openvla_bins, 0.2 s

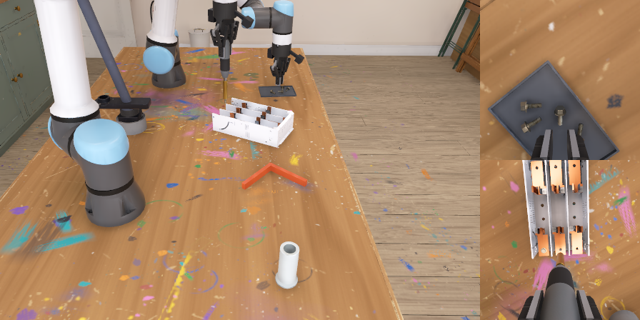R -48 -360 1247, -2 82 58, -51 49 -71, 32. L 162 -333 1576, 0 82 57, -56 47 -68, 14. Camera 1437, 0 -83 -56

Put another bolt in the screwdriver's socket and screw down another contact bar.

128 131 130 128 128 128 67 128 128 128 128 128 128 42
